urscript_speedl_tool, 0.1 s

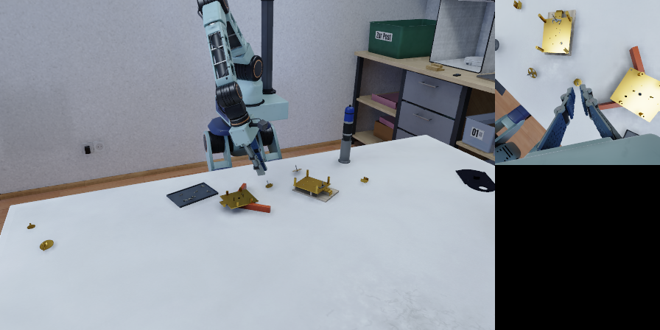R 40 585 1208, 36 93 7, -30 18 -94, 15. Base. Camera 663, 0 43 90, 100 1 0

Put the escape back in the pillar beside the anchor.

speedl(in_tool([-0.009, 0.000, 0.048, 0.00, 0.00, 0.00]), a=5)
rq_move(228)
set_base([0.000, 0.000, 0.00])
